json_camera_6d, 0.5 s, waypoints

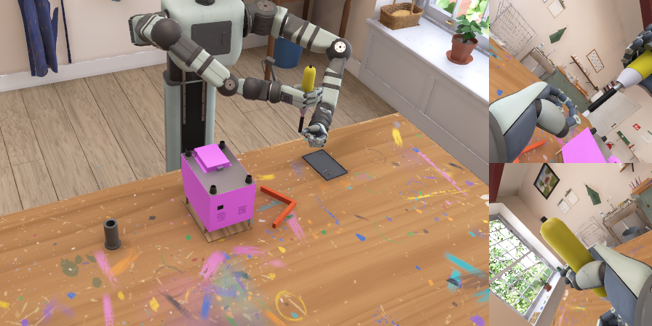R 220 -212 1588, 92 -24 30, 38 60 -70, 0, tips 12 46 97, 17 38 103, 4 33 100, -10 35 100. L 185 -80 1679, -78 15 -61, -58 -54 61, 0, tips 15 -35 90, 16 -45 91, 5 -38 53, -8 -36 47. Base. Camera 1218, 7 -77 -63
{"right": {"position": [0.220, -0.212, 1.588], "rotation": [0.017, -0.761, -0.648, 0.384, 0.604, -0.699], "gripper": 0.000, "thumb": [0.012, 0.046, 0.097], "index": [0.017, 0.038, 0.103], "middle": [0.004, 0.033, 0.100], "ring": [-0.010, 0.035, 0.100]}, "left": {"position": [0.185, -0.080, 1.679], "rotation": [0.243, -0.826, -0.509, -0.581, -0.544, 0.605], "gripper": 0.000, "thumb": [0.015, -0.035, 0.090], "index": [0.016, -0.045, 0.091], "middle": [0.005, -0.038, 0.053], "ring": [-0.008, -0.036, 0.047]}, "base": [0.000, 0.000, 0.000]}

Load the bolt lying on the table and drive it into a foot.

{"right": {"position": [0.221, -0.209, 1.590], "rotation": [0.020, -0.761, -0.648, 0.391, 0.603, -0.696], "gripper": 0.000, "thumb": [0.016, 0.064, 0.086], "index": [0.015, 0.022, 0.094], "middle": [0.005, 0.032, 0.100], "ring": [-0.009, 0.033, 0.099]}, "left": {"position": [0.184, -0.081, 1.679], "rotation": [0.243, -0.826, -0.509, -0.581, -0.544, 0.606], "gripper": 0.000, "thumb": [0.016, -0.039, 0.087], "index": [0.017, -0.040, 0.088], "middle": [0.005, -0.037, 0.053], "ring": [-0.008, -0.036, 0.047]}, "base": [0.000, 0.000, 0.000]}
